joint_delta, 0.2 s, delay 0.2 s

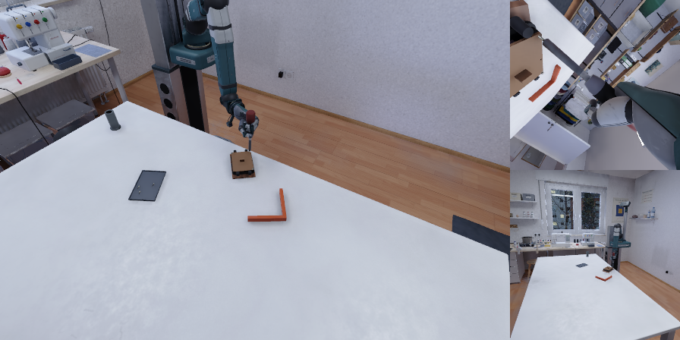R joints 37 57 113 -82 -87, 549 -410 165, 28 -96 0, 96 28 7, 0, tips 35 65 102, 20 40 65, 6 40 64. Torso joints 641. Base. Camera 942 -1101 780, -31 63 -71, 89 46 2

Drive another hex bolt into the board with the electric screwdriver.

R499498505498501500t500501500i501509494m500504497 B500500500
